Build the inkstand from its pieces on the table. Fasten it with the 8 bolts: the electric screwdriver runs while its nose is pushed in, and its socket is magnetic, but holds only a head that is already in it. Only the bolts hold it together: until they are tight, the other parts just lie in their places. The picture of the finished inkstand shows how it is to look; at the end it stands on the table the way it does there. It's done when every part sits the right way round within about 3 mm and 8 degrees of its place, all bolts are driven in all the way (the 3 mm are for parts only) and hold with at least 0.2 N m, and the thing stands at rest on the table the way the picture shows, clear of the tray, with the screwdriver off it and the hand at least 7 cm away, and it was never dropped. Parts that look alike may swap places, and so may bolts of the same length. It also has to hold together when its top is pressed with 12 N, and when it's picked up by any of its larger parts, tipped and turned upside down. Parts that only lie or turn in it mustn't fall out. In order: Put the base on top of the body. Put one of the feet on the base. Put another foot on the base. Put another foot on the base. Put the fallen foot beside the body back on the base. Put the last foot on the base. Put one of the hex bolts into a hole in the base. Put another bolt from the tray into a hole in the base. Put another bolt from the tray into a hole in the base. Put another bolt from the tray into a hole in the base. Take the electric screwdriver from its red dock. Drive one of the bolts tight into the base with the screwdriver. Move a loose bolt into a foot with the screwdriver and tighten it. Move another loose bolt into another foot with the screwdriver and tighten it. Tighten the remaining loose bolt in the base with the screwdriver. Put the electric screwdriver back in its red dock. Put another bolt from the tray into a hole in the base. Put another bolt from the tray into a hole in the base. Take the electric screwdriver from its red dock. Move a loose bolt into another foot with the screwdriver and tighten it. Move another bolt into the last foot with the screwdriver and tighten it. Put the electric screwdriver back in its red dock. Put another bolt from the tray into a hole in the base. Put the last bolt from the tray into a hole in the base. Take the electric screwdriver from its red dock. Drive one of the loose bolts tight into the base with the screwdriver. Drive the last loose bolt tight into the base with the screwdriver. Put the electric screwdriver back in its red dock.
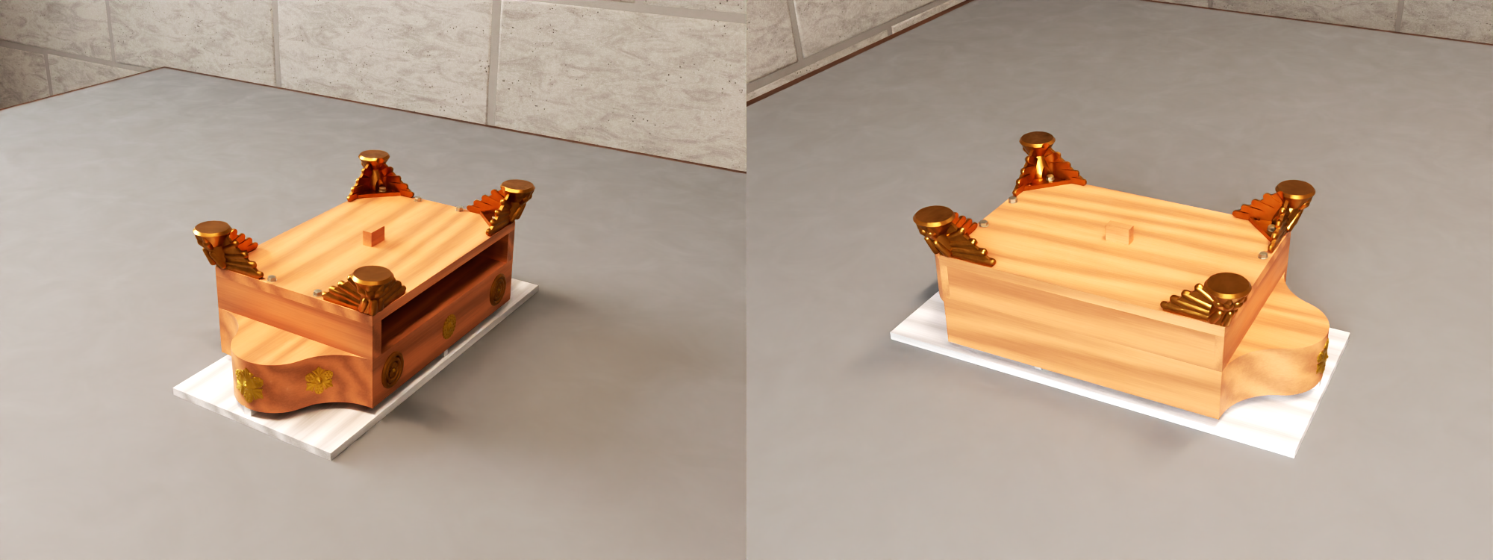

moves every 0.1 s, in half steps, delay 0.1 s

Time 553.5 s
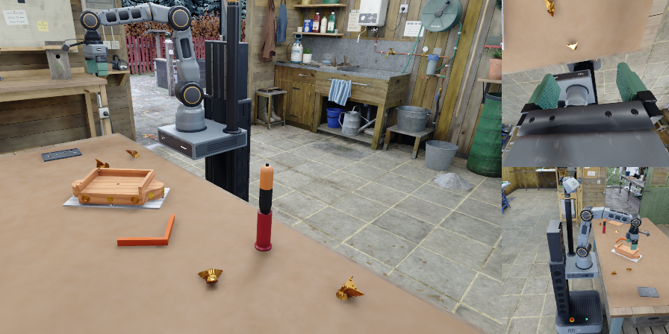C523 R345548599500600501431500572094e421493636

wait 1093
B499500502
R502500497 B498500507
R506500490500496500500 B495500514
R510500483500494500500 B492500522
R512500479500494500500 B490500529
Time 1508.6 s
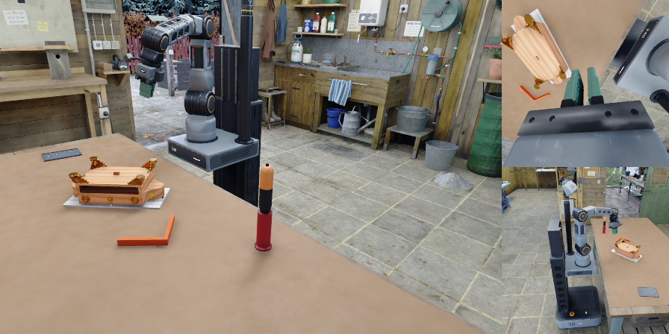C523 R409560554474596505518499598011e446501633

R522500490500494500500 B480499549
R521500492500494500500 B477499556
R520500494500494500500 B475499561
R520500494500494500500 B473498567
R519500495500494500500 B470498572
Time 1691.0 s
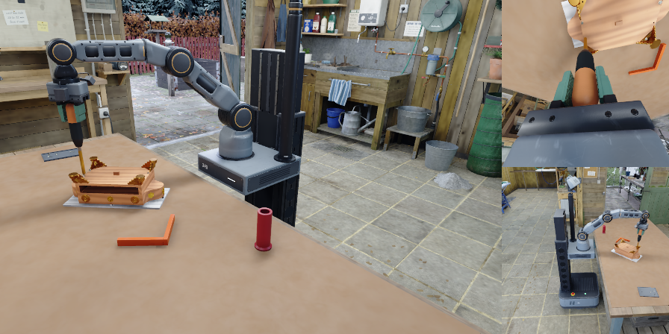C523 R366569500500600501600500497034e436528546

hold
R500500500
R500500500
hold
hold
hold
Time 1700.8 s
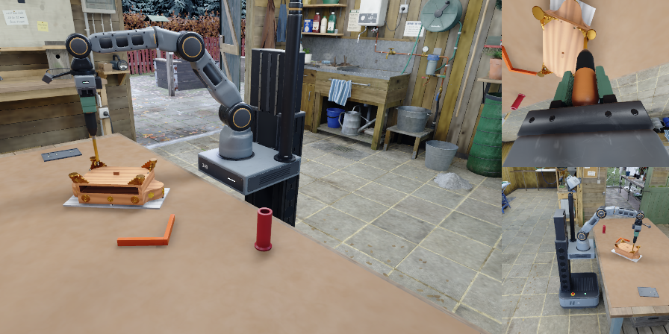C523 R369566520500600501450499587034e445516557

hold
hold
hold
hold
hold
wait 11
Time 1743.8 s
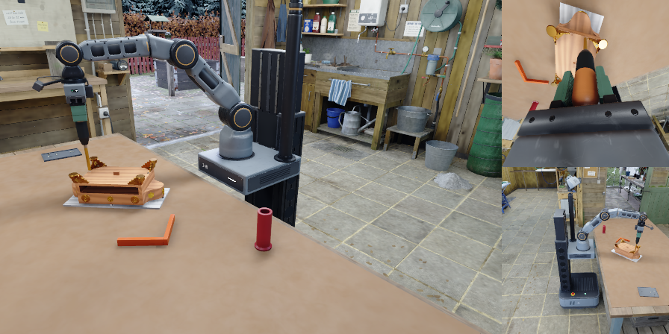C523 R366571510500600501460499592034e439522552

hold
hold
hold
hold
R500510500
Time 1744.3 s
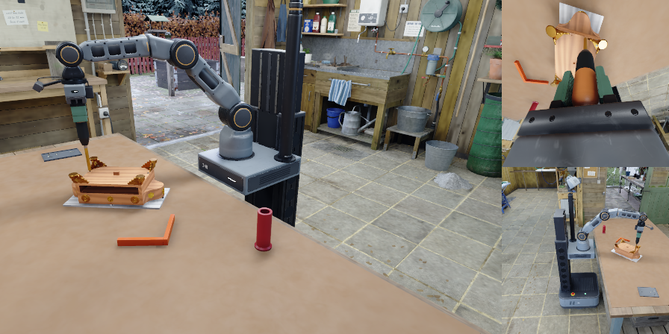C523 R366571510500600501460499592034e439522552

hold
R498512499
hold
hold
hold
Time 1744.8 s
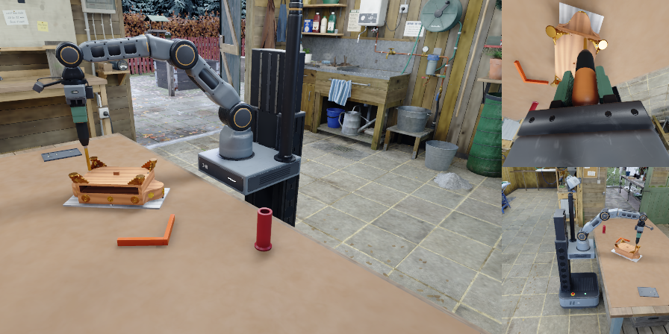C523 R366572510500600501460499592034e439522552

hold
hold
R500510500
R500512500
hold
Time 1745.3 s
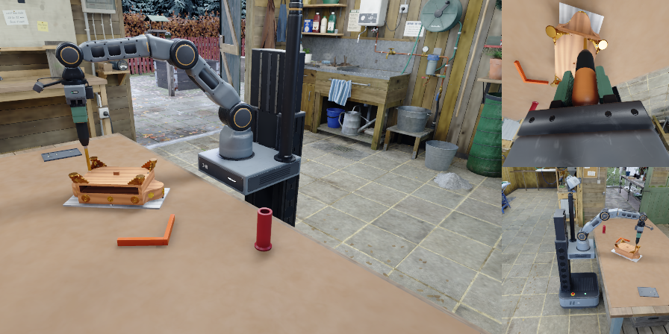C523 R366572510500600501460499592034e439522552

hold
hold
hold
hold
R498512499
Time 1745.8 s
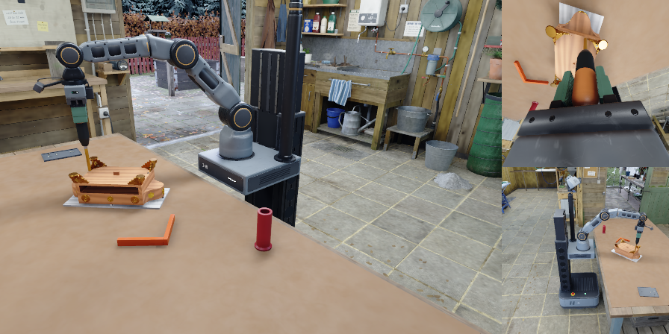C523 R366572510500600501460499592034e439522552

hold
hold
hold
hold
hold
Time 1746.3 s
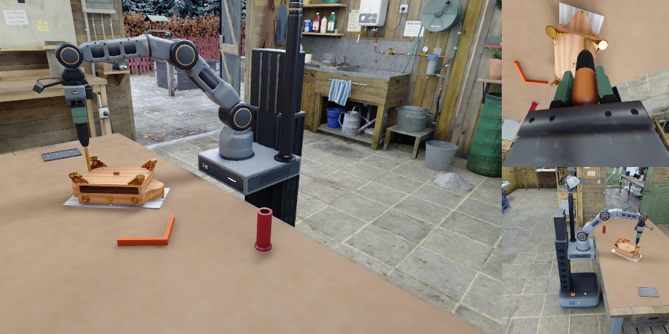C523 R366572510500600501460499592034e439522552

R500512500
hold
hold
hold
hold
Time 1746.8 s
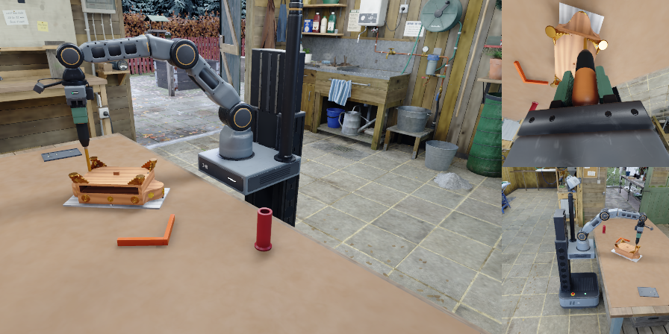C523 R366572510500600501460499592034e439522552

hold
hold
R498512499
hold
hold
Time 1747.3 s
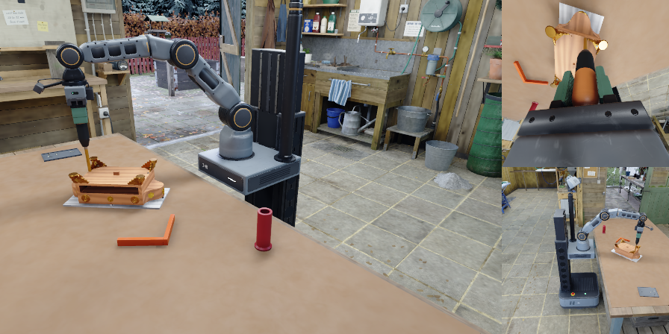C523 R366572510500600501460499592034e439522552

hold
hold
hold
hold
R500512500
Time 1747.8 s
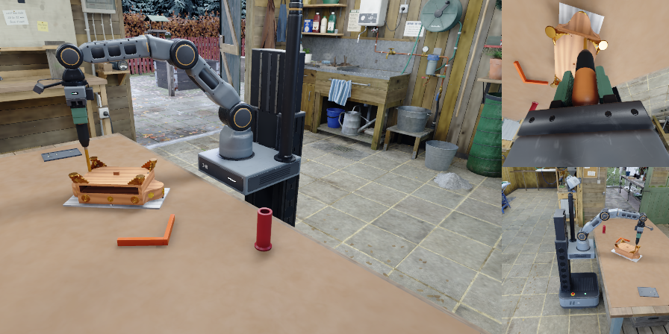C523 R366573510500600501460499591034e439522552

hold
hold
hold
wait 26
R498508499
R498504499500496500500
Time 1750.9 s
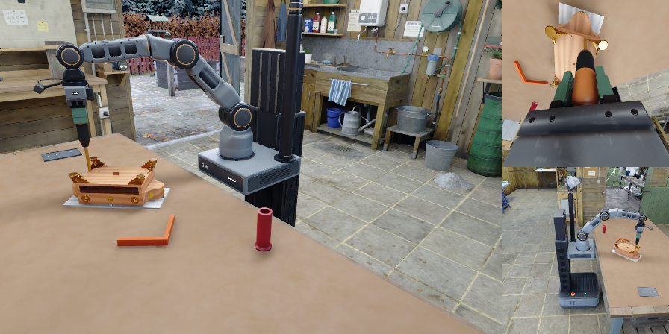C523 R366573510500600501460499592034e439522552

R498500499500492500500
R500498500500492500500
R500496500
R500492500500498500500
R500490500
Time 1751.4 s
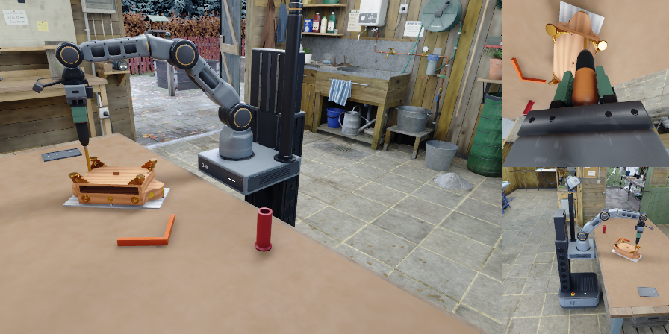C523 R366572510500600501456499590034e439522552

hold
R500494500
hold
hold
hold
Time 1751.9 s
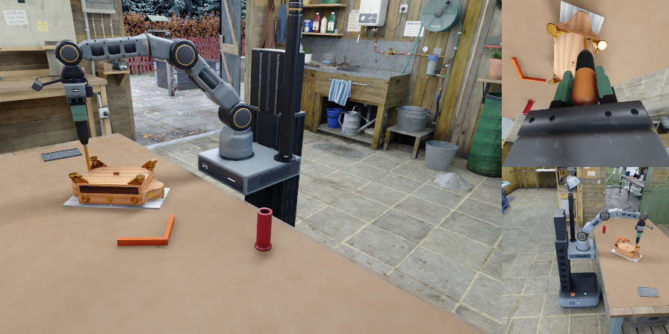C523 R366570510500600501455499590034e439522552

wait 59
R500496500
R503492499
R507488497500498500500
R517480491500496500500
R531474484500492500500
R550470474500488500500
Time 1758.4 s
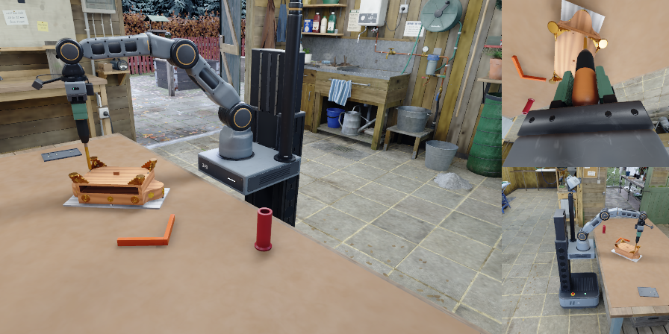C523 R368568509500600501454499589034e442521552

R567468466500484500500
R581468458500480500500
R592472455500476500500
R600474455500474500500
R602476454498474499500
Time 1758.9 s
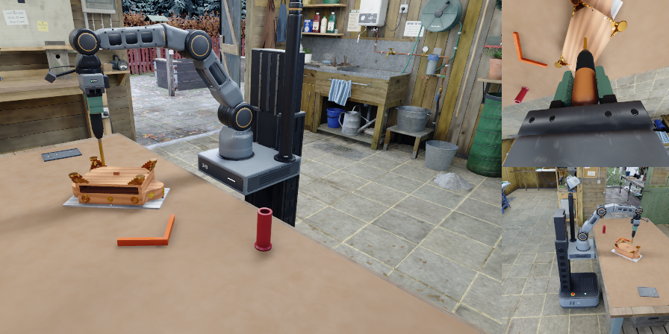C523 R388561499499600501439499579034e455512552

R601478453498476499500
R601480453501476498500
R601480453501476498500
R602482451500474500500
R600482450500474500500
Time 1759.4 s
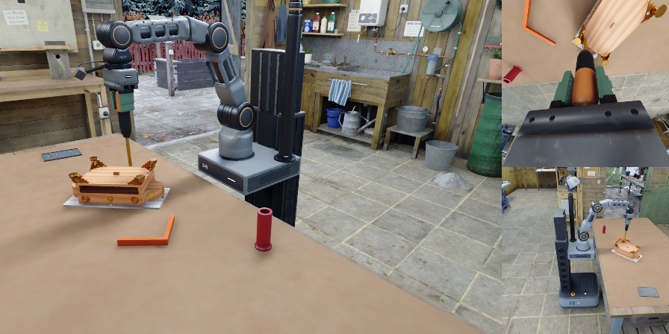C523 R414556487500600501423499564034e467507554

R600484450500474500500
R600488450498476499500
R601490453498476499500
R602492451501474498500
R600494450501474498500
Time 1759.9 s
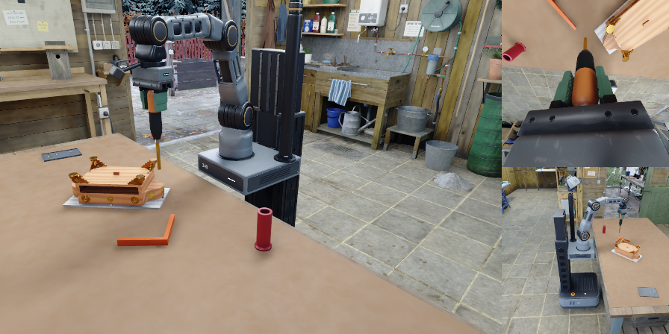C523 R440553475499600500411499545034e475507552

R600498450500474500500
R602500451498476499500
R602502451498476499500
R600504450498474499500
R602508451500474500500
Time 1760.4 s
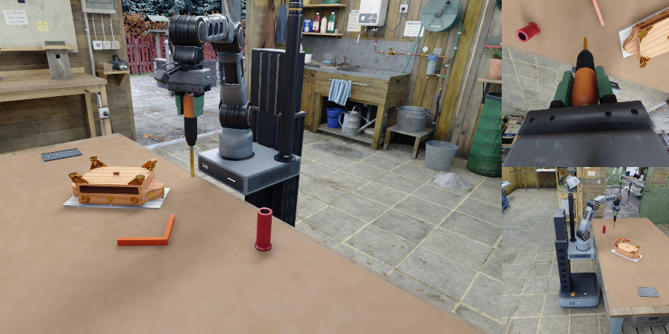C523 R464553463499600500403499526034e480508547

R602508451500474500500
R602510451501476498500
R600512450499476497500
R600514450498476499500
R594516456500476500500
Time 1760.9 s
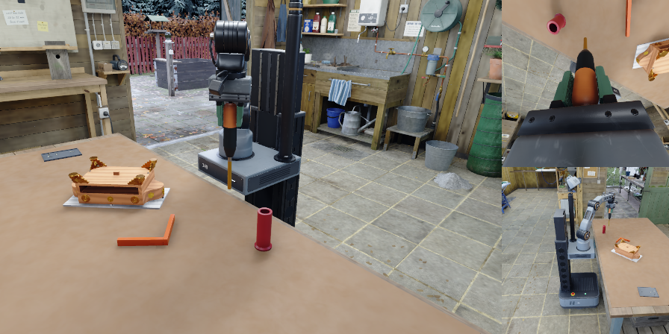C523 R493556449500600501400500501034e489516532

R580518464500480500500
R564520471500484500500
R544518482498490499500
R527518490498494499500
R512512496
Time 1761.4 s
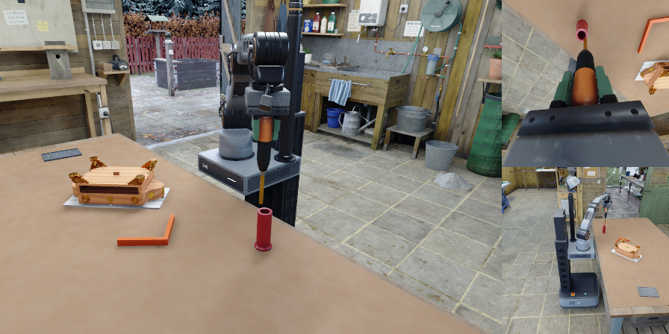C523 R510561442499600500401499486034e496523525

R503508499500498500500
hold
hold
hold
hold
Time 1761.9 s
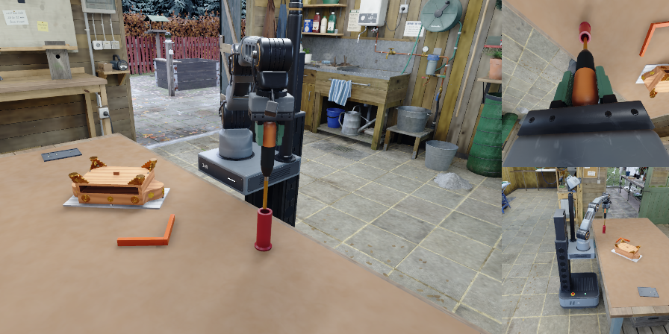C523 R511563441499600500401499485034e496523524

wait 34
R500500500
R500504500
R500512500
R502520501
R502532501
R500542500
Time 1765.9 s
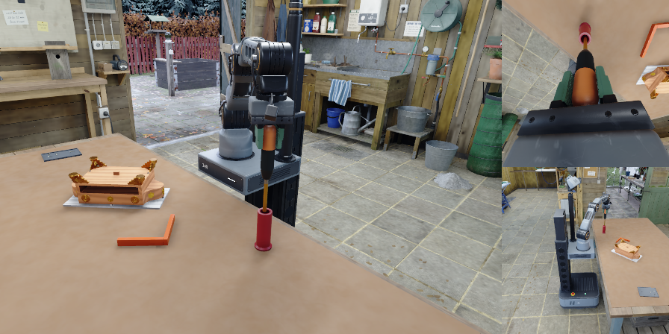C523 R511567441499600500401499485034e496523525

R500552500
R500558500
R499560502
R499560502
R499550502
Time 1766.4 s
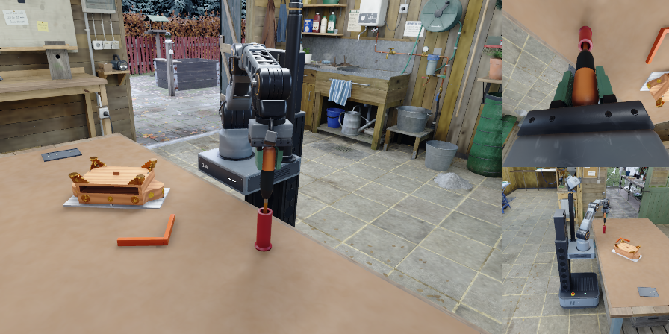C523 R511582441499600500401499485034e496523524

R499534502
R500516500
R500504500
R500500500
hold
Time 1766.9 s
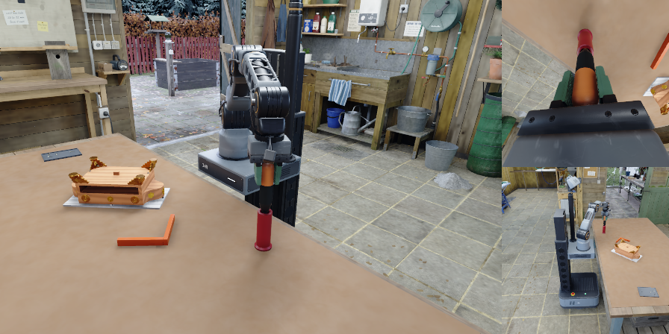C523 R511589441499600500401499485034e496524524

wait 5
R500498500
R500502500
R500504500
R499506502
R501506503
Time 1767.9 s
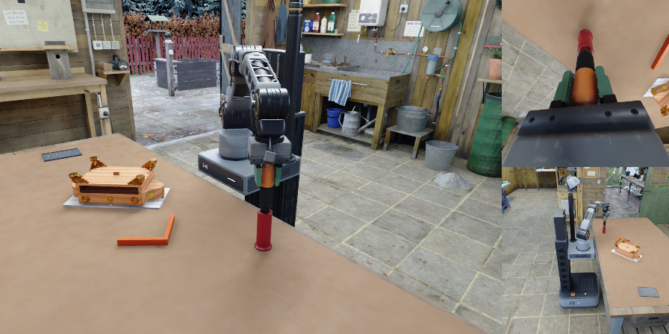C523 R511590441499600500401499485034e496524523

R501508503
R502508501
R500508500
R501506498
R500498500500500500500
hold
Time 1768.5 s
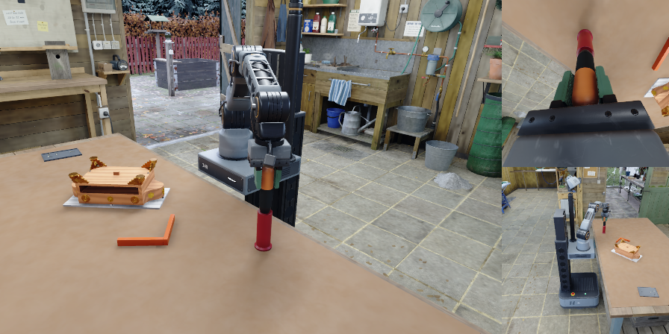C523 R511591442499600500401499485034e496525523

hold
R500498500
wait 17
R500498500498500499515
R500500500498500499514
hold
R501500498
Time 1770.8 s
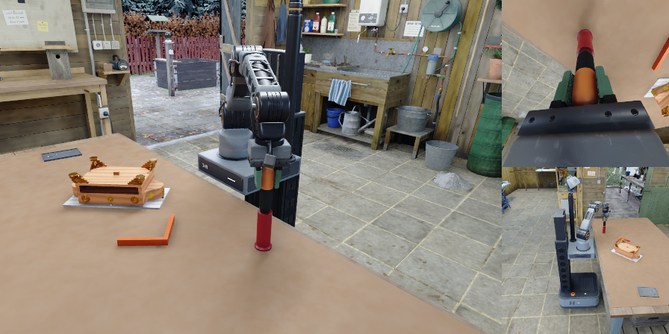C523 R511591442499600500401499485034e496524523

hold
hold
hold
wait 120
R500498500
R500490500
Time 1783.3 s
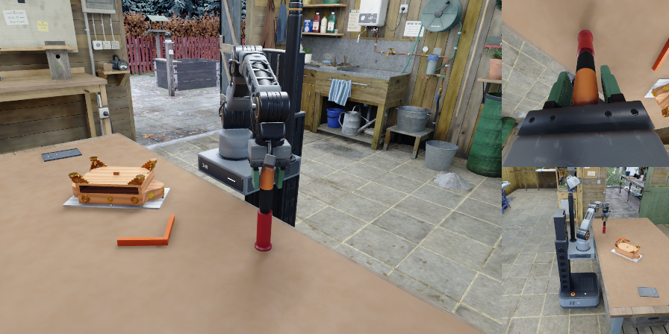C523 R511591441499600500401499485048e496524523

R500480500
R500464500
R497448501
R492432505
R486428512498500499500
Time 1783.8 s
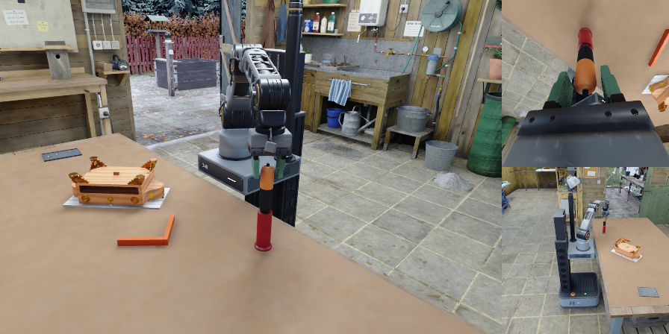C523 R511581442499600500401499485048e496523525

R471430525497498498500
R456438539494498499500
R441448555494498499500
R430458565491498499500
R423464573491498499500
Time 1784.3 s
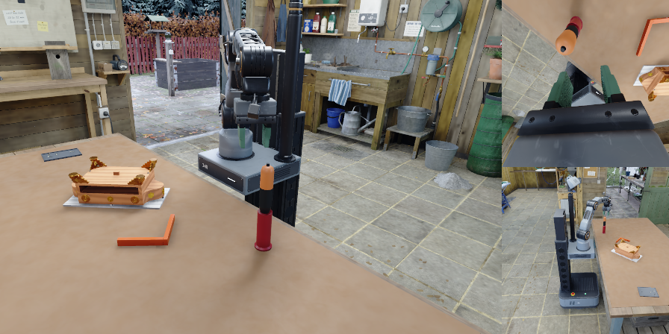C523 R498566453501600494401500483048e489511540

R420470575489496498500
R420476575489496498500
R419482577489498498500
R420486578491498499500
R418490579491496499500
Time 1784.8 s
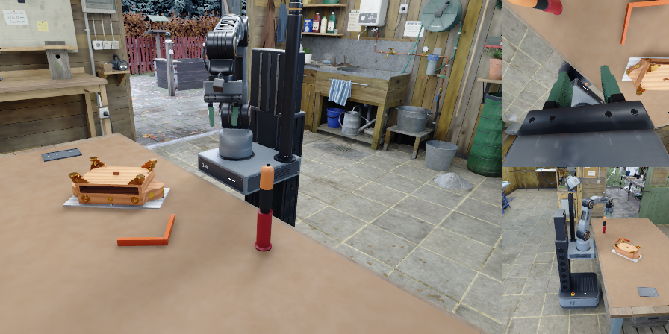C523 R478560473503599484402500481048e484503565

R419496577489496498500
R424500571489498498500
R437502562493498500500
R452502548496498500500
R467502532
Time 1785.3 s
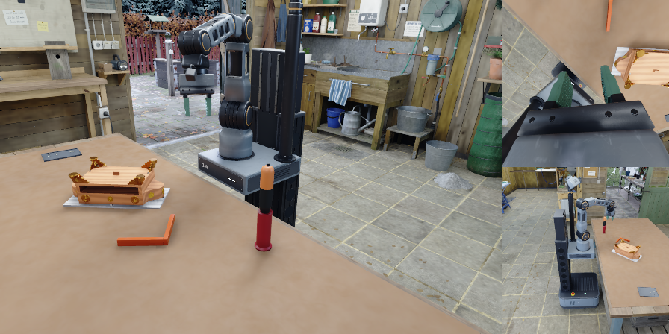C523 R460560490505597477402500478048e487501581

R480502518497500501500
R490502508
hold
hold
hold
hold
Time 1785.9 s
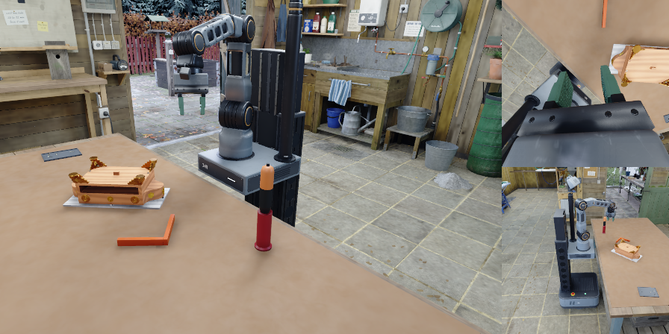C523 R457560492505597475402500478048e488501582

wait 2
B500500499
R497498501 B498500495
R491498504500502500500 B496500488
R486500508500504500500 B494500480
R480500509500506500500 B492500473
R478500510500506500500 B490500466
